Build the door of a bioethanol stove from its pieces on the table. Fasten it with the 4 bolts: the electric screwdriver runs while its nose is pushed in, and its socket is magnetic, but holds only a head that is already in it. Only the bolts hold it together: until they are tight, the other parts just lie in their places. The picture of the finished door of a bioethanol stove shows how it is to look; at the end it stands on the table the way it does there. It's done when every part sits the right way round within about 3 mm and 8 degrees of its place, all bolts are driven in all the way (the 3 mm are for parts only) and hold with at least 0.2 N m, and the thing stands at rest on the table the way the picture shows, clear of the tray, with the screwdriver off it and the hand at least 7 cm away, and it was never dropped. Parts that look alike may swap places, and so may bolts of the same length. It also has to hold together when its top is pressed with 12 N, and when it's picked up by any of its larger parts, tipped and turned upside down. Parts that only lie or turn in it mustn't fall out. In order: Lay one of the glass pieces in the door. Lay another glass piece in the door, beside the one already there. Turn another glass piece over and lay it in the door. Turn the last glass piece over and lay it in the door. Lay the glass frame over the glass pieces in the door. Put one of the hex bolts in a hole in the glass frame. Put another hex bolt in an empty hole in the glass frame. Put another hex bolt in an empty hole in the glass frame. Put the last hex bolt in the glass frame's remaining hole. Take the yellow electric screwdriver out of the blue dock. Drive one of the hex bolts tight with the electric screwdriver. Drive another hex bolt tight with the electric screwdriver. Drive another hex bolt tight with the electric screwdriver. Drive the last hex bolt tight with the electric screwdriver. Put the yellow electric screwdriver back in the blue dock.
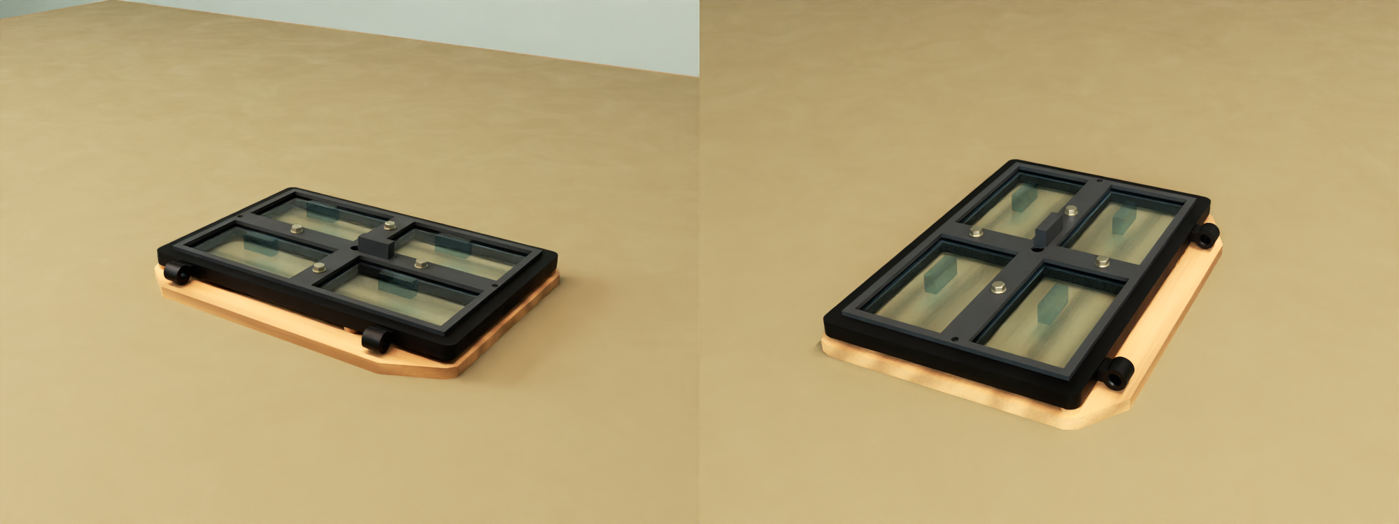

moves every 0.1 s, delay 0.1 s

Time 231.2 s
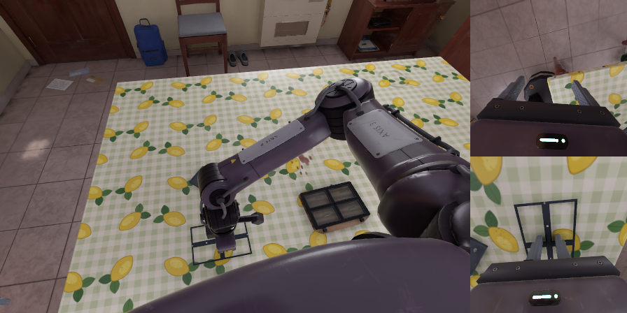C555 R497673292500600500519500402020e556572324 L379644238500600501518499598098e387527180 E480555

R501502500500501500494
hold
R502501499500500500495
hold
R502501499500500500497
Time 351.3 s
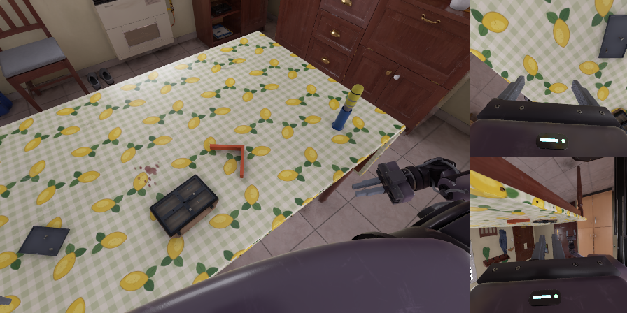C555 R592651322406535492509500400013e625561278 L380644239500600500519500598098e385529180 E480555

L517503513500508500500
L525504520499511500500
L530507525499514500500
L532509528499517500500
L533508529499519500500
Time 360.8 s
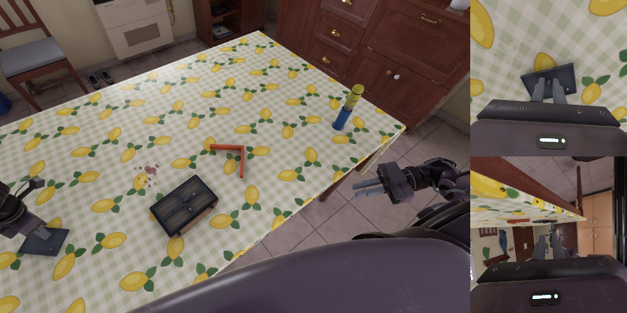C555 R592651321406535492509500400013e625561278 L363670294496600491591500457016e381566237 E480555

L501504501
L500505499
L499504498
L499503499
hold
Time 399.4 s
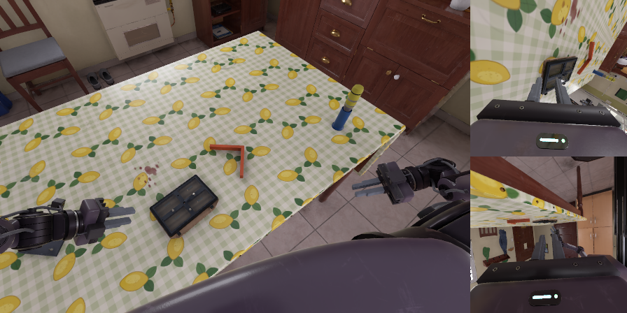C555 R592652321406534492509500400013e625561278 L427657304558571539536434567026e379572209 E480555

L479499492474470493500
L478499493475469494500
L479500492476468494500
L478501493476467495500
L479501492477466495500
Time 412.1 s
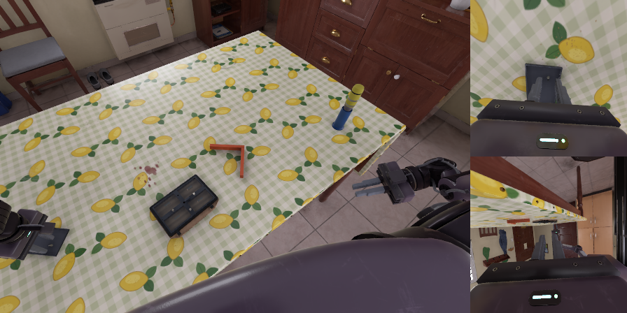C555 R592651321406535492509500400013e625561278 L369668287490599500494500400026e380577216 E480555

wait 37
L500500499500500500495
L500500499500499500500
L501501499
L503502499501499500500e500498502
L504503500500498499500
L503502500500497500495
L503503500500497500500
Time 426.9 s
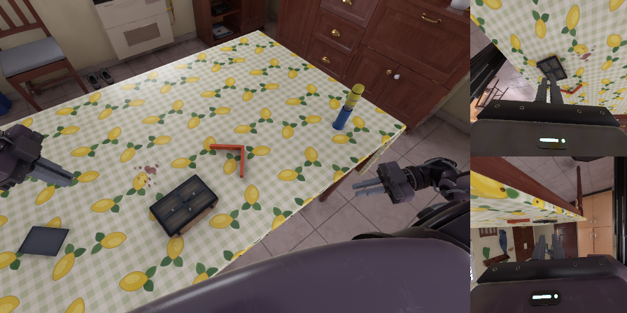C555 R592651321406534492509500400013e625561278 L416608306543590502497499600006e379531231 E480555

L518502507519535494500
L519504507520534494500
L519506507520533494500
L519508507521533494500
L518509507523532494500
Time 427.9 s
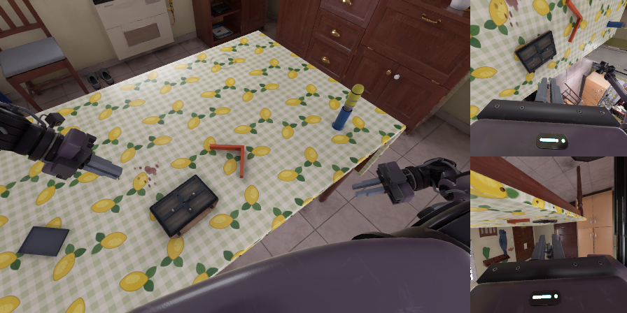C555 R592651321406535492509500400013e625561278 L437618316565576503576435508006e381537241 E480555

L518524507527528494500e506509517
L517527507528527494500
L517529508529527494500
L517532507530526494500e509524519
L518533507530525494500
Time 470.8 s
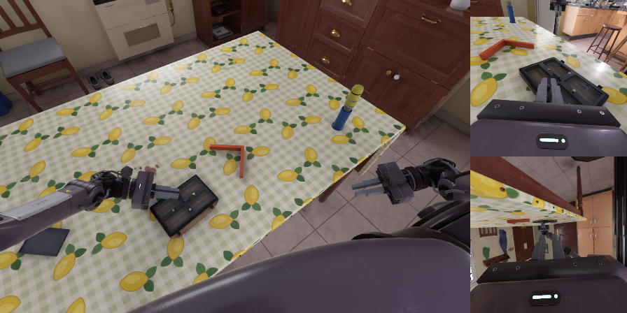C555 R592652321406535492509500400013e625561278 L458667326594534504505500400012e403583261 E480555

hold
R499498499499500500500
R495497502496502498500 L499497499
R490496506491505496500 L499495499
R483494513484509494500 L498491499
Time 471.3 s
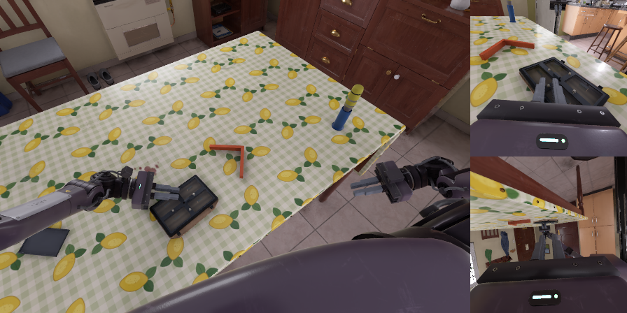C555 R590651323407536493505492400013e625558279 L458666326594535504505500400013e402582260 E480555

R477491518478512492500 L498487498
R472488521473515489500 L494485495500500503500
R469488523470518488540 L489486489500500507500
R470487524469521488540 L482487484500500512500
R473487524469523489540 L475488479500501516500e478458491
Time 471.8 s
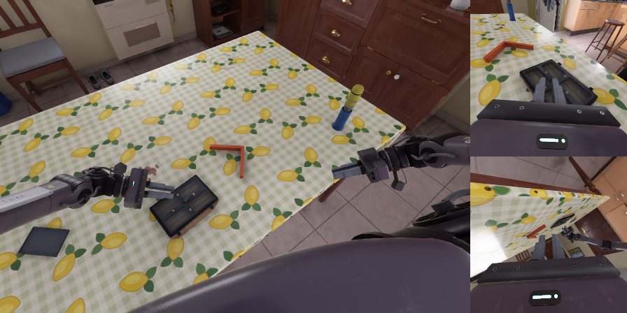C555 R575646336414551498470447421013e625548279 L454659322590544505505500400013e393569258 E480555

R476488524471524490540 L470490475499500519500e479458485
R479488525472525490540 L467491473499500522500e481463481
R483487524472527491540 L465490472499501523500e483469478
R486488523473528492527 L465491471498501522500e485476475
R488488523475529492500 L465491471498500522500e486483473
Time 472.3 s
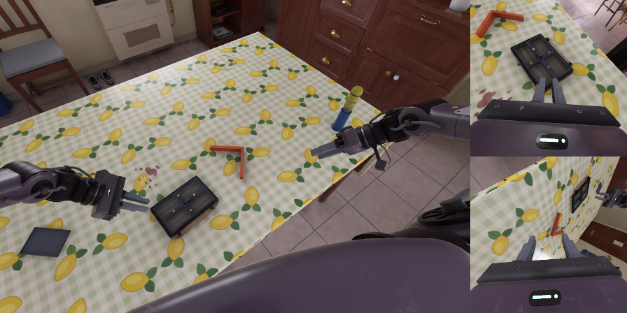C555 R564640350426567506434427482053e625548280 L436654308565576504505501400013e382549245 E480555

R490486522476530493500 L465489471498500523500e489487473
R493485522477531494500 L463488472499501523500e491488475
R496488521477532494500 L462490472499501523500
R499487521479534495500 L463490472498500523500e494495478
R502486521481535496500 L464490473498500522500
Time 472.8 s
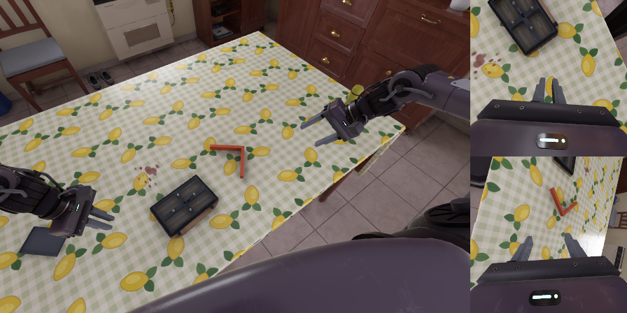C555 R562633363440579514438443554066e624553283 L417648293528596502505501400013e377543229 E480555

R506487519482535497500 L467491475499500520500
R510487519483535497500 L473492479499500517500
R513488519484536498500 L481494485499500512500e499502493
R515487520486537499500 L488496491499500508500
R519486519487538499500 L494498495
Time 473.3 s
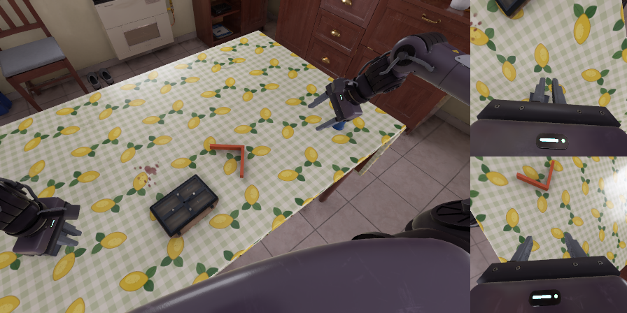C555 R567625375457587523489469595066e621558288 L404644283501600500504500400013e376542222 E480555

R522485517488538500500 L498499499
R525485517490538501500
R528486517492539501500
R530487516494539502500
R533487516495539503500
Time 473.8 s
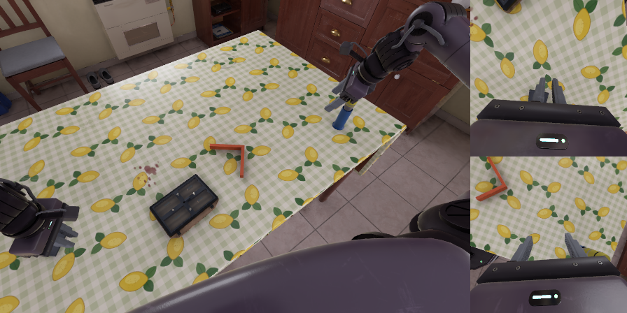C555 R582618385476591532558487580066e618560291 L404644283500600500504500400013e376542222 E480555

R536486515497539504500
R539486514498539504500
R542488513499538505500
R540490514501535505500
R533496514502528504500
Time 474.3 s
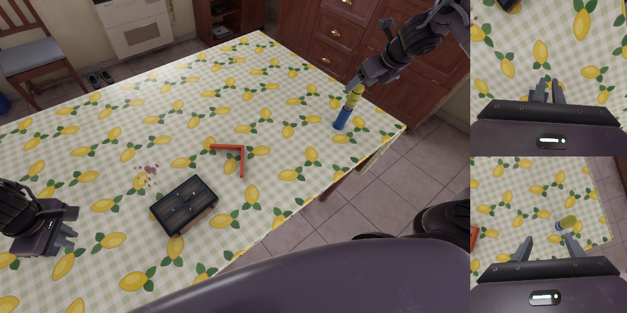C555 R604611394494591540598497522066e617560294 L404644283500600500504500400013e376542222 E480555

R524504512502521503500
R514510510501512501500
R506512508501505500500
R501510506501502500500
R499507502
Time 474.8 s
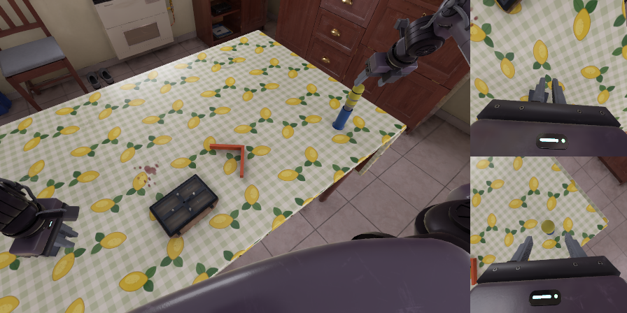C555 R611616400500591542600500500066e614562297 L404644283500600500504500400013e376542222 E480555

R499503500
hold
hold
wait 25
R499500499
R499502500
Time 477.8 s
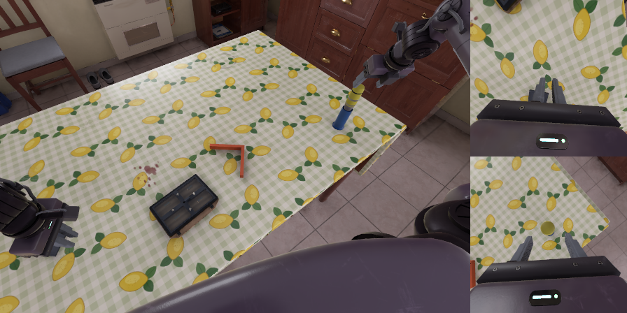C555 R611617400500591542600500500066e613563297 L404644283500600500504500400013e376542222 E480555

R499506502
R499511504
R499515506
R499517507
R499518508
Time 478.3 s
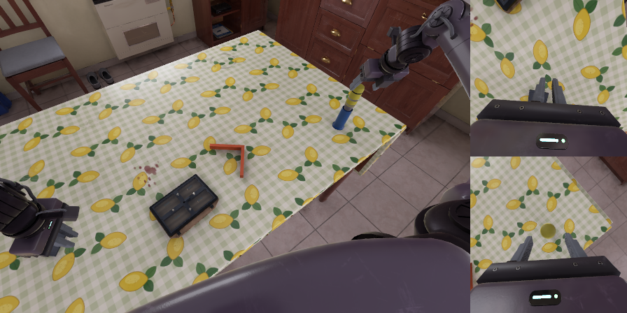C555 R611624403500591542600500500066e610565300 L404644283500600500504500400013e376542222 E480555

R499518508
R499517507
R499516506
R499514505
R499510504
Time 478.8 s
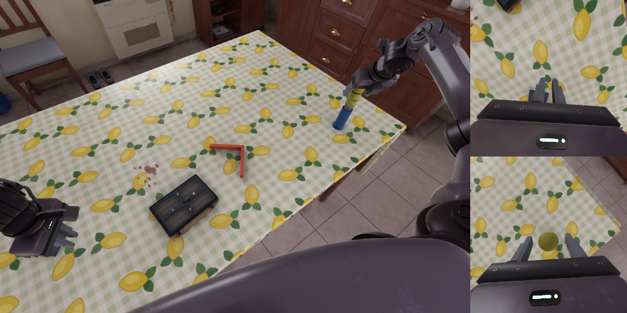C555 R611634408500591542600500500066e605569304 L404644283500600500504500400013e376542222 E480555

R500506502
hold
hold
hold
R499498498500500500460
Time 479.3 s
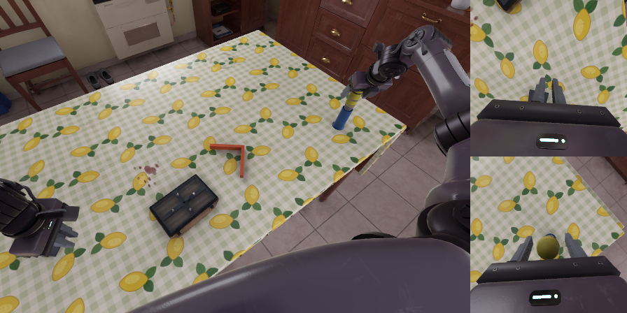C555 R611637409500591542600500500066e604569305 L404644283500600500504500400013e376542222 E480555

R499499498500500500460
R499499498500500500460
hold
R499498498500500500460
R499498498500500500461
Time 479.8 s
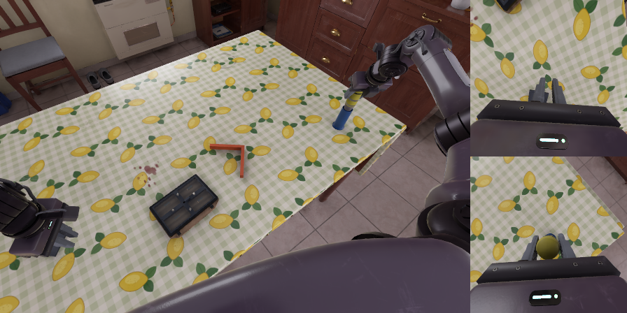C555 R611637409500591542600500500036e604569305 L404644283500600500504500400013e376542222 E480555

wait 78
L500500499
R499494498 L504500502501500497500
R499488499 L509502506501500493500
R499478498 L517505512501499487500
R499470497 L524508518502499482496
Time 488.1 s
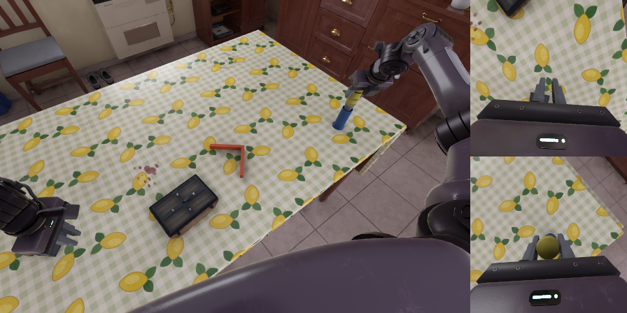C555 R611634409500591542600500500036e604568305 L407644285507600501505501400013e376543223 E480555

R498463498 L531509524502499477500
R498459499 L536509527502499474500
R498458499 L538509529502499473500
R496461497500499499500 L538509528503499473500
R490468493500497499500 L538509527503499473497
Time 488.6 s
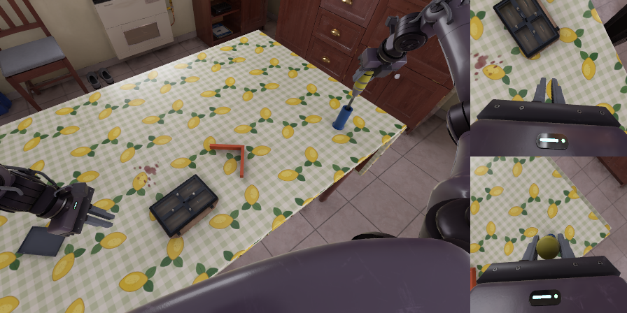C555 R610614409500591542600500500036e605561307 L425650300550586504507501400008e378551233 E480555

R482477488499494499500 L537508526502499473500
R474487483498491499500 L535507526502499474500
R466494480497490499500e506494495 L532508524502498477500
R463499478497489498500e508489494 L526511518502498482500
R461501476497487498500e507489495 L522513511502499487500
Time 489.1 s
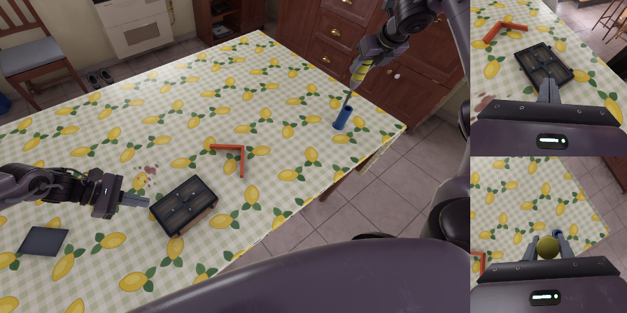C555 R597607402497592539599497515036e608558303 L444655314583555507509500400001e385568245 E480555

R460503475497487499500e504491497 L517513505501500493500
R459503475497487499500e502493499 L512512501
R459503476497487499500e499494502 L507509500
R459502477497487500500e497496504 L504506499500499500500
R458500478497487500500e496495506
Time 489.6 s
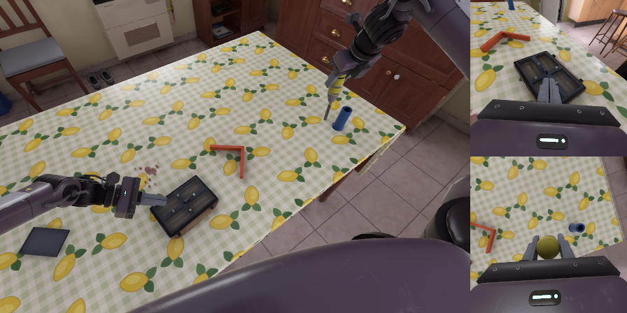C555 R575610390491594532592496539036e611555301 L451663317588547508509500400001e390575249 E480555

R459500477498487499500
R459499477498487499500e493497507 L499499498
R458500477498487500500e492493508
R459502477498487501500e492492509
R461502478498487501500e491491509
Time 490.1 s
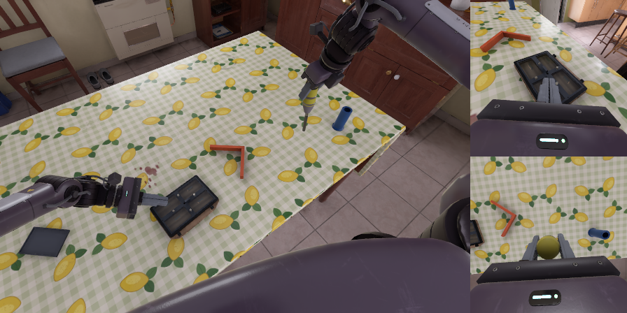C555 R553612378484596525580498560036e609553304 L452663317588547508509500400001e390576249 E480555

R461500478499487500500e490488510 Le500502502
R461501477499487500500e489486511
R461502477499488501500e487487511 L499500498e499504501
R459501478499487501500e485484512
R461502477499487501500
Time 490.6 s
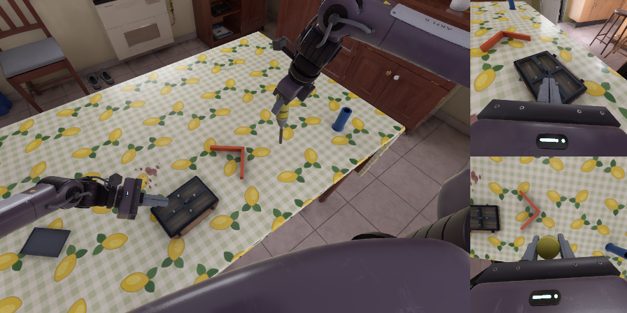C555 R532613366478596518563500578036e604544309 L452662317588547509509500400001e390575249 E480555

R460500477499487502500
R461503476499487501500e481498514
R461502477500487501500
R461501478500488502500
R461501478500488502500
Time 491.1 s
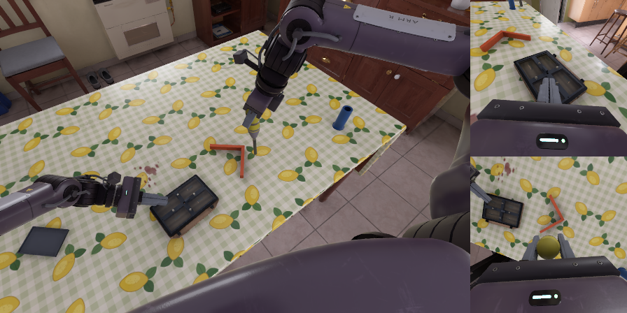C555 R510614354473596510542502591036e594543315 L452662317588547509510500400001e390574249 E480555

R460501478500487503500
R460501478500487503500e475500512
R461502477500488503500
R460502477501488503500
R461502477501487503500
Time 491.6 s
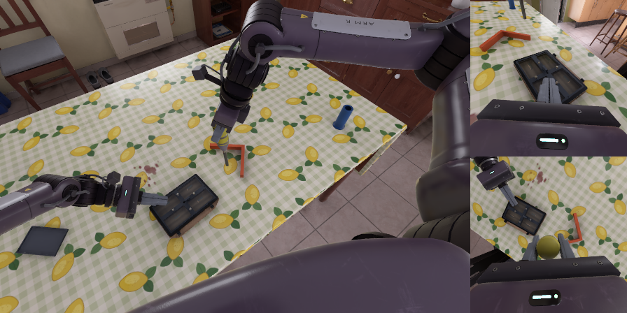C555 R488615342466594503519504598036e581543322 L452661317588547508510500400001e389574248 E480555

R462502477501487503500
R461502478501488503500e469501508
R461502479501488504500
R463503479501488504500
R466505480501489503500
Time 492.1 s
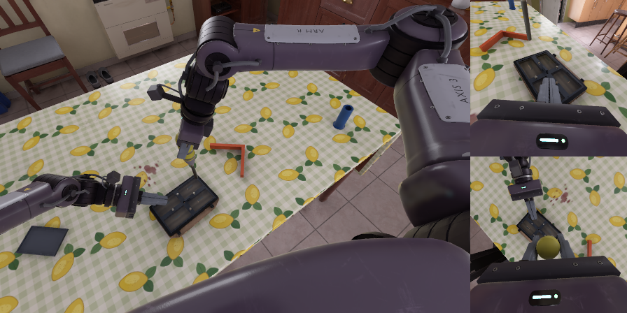C555 R466617331461592496495502600036e565545325 L452661317588547508510500400001e390574248 E480555

R473509484502492503500
R481512489501494502500
R490514494e488506500
R496514497500499501500 Le505499505
R499510498 Le507496506
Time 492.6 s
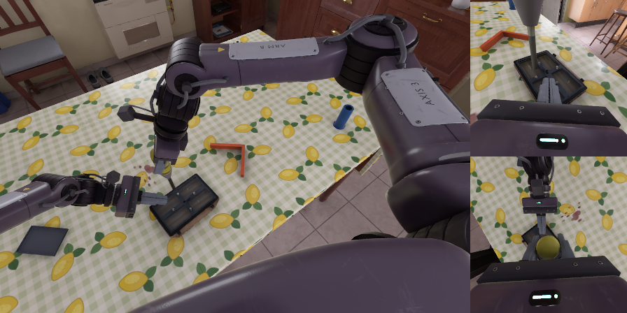C555 R454622325459591492483501599036e556547326 L452659317588547509510500400001e389572247 E480555

R500505499 Le509493508
R502503499 Le510495508
Le509495508
Le509494508
Le509494508
Le509494508
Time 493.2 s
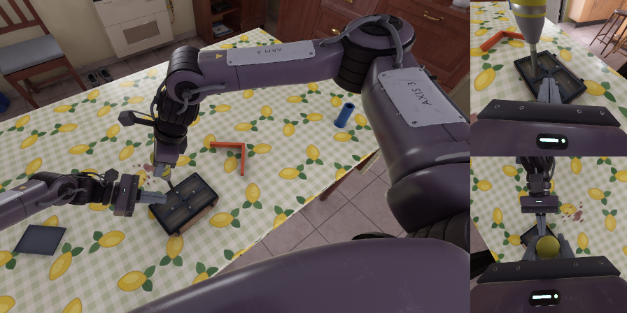C555 R454625324458590492483500598036e556547326 L452658317588547509510500400001e389572247 E480555

Le509494508
Le509494508
Le509494508
Le509494508
Le509494508
Le509494508
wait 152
R502499500 L501500499
R503500502499500500500 L501502499
R504502503498500500500 L501504499
R505503504498500500500 L501504499
R506503504498499500500 L501504499
R505503502 L502503500
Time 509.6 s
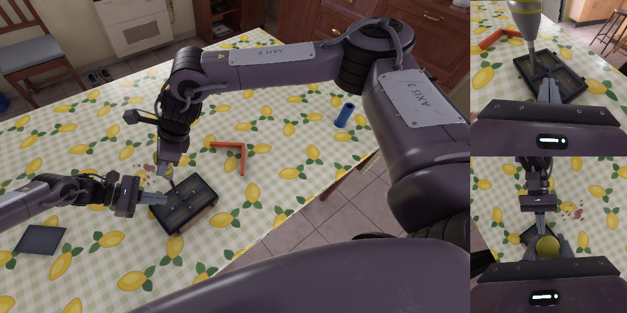C555 R455627326458590489482504598036e557549326 L452660317588547508509500400001e390573248 E480555

R503503500 L502502500
R501503498 L501502499
R501503498 L501502499
R501503499
R501504501
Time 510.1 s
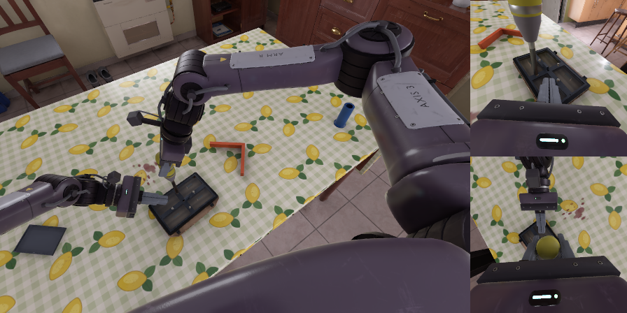C555 R455629327458590489482504598036e557550327 L452661318588547509509501400001e390574249 E480555

R501504501
R501504500
hold
R500503498
R500503498
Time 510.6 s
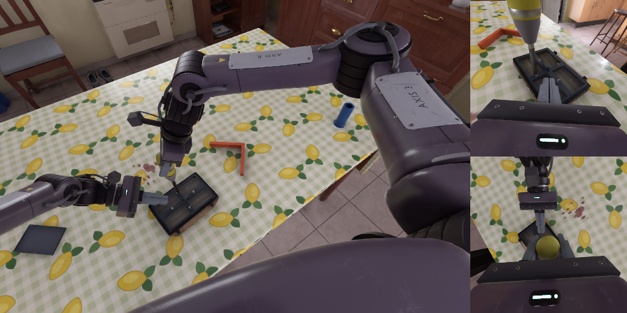C555 R455629327459591489482504598036e556550327 L452661318588546509509501400001e390574249 E480555

R500503498
R502504499
R502502498
R501500497502501500500
R501499496503500499500
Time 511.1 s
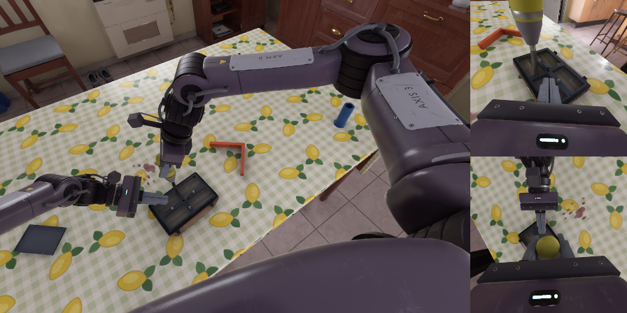C555 R455629326458590490482503598036e557550326 L452661318588546509509501400001e390574249 E480555

R500499496503500499500
R500500497
R501501498501500500500
R501502499
R501504499
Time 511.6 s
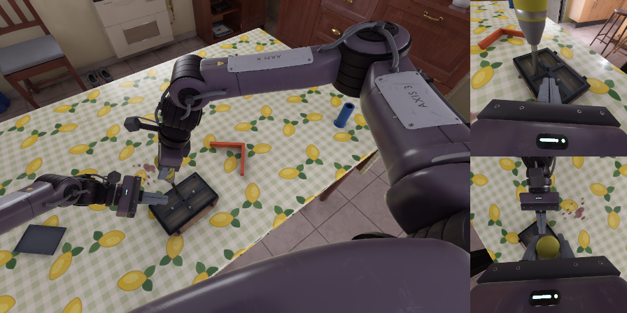C555 R455629325459591493482500598036e556550326 L452661318588546509509501400001e390574249 E480555

R501505499
R501505499
R501505499
hold
hold
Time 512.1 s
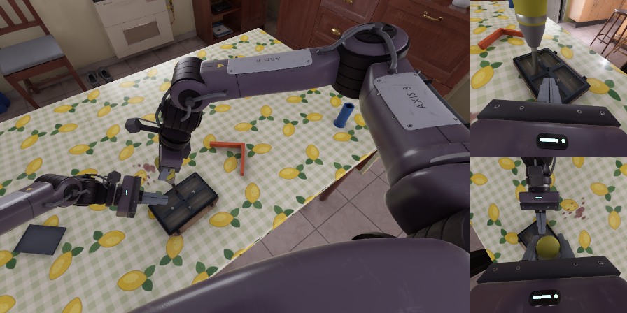C555 R455630325459591493482500598036e556550327 L452661318588546509509501400001e390574249 E480555

R501504499
hold
hold
R501504499
hold
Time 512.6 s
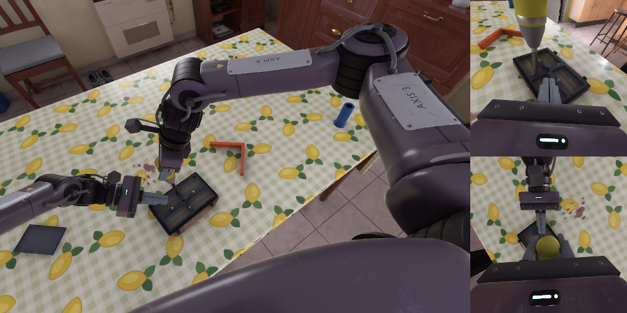C555 R455631325459591493482500598036e556550327 L452661318588546509509501400001e390574249 E480555

hold
R501504499
hold
R501504499
hold
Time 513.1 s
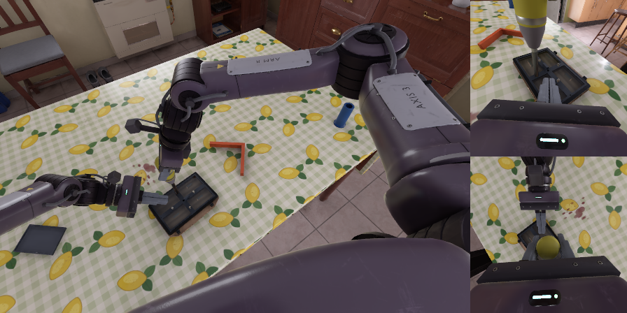C555 R455631325459591493482500598036e556551327 L452661318588546509509501400001e390574250 E480555

R501504499
hold
R501504499
hold
R501505499
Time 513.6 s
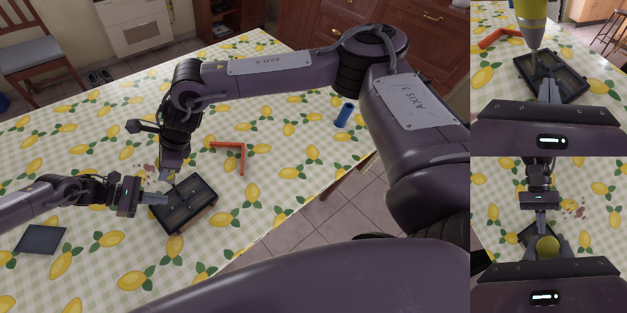C555 R455631325459591493482500598036e556551327 L452661318588546509509501400001e390574250 E480555

hold
hold
hold
hold
hold
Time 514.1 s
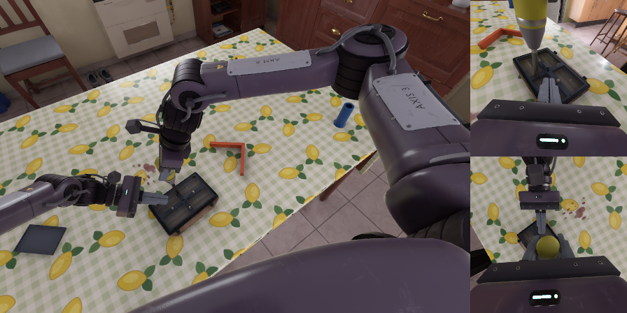C555 R455631325459591492482500598036e556551327 L452661318588546509509501400001e390574250 E480555

hold
hold
hold
hold
hold
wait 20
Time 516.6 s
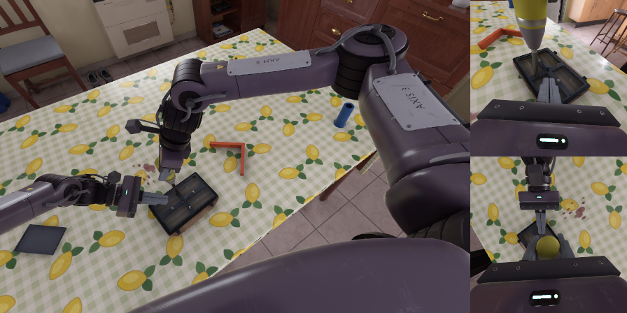C555 R455631325459591493482500598036e556551327 L452661318588546509509501400001e390574250 E480555

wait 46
R501503499
R501502499
R501499499
R501496499
R504493500
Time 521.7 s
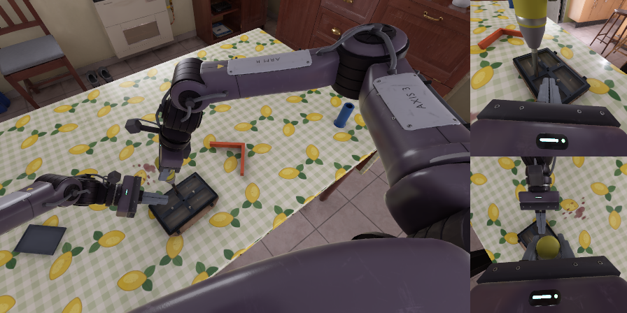C555 R455630325459591493482500598036e556550327 L452661318588546509509501400001e390574249 E480555

R507490500
R514487500
R520487499
R523491500e520493498
R522494500 Le503501503
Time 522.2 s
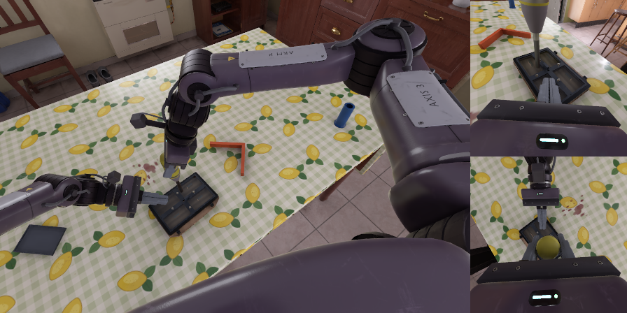C555 R462625325459591493482500598036e564547326 L452661318588546509509501400001e390574249 E480555

R516497500
R508498500
R504501498
hold
hold
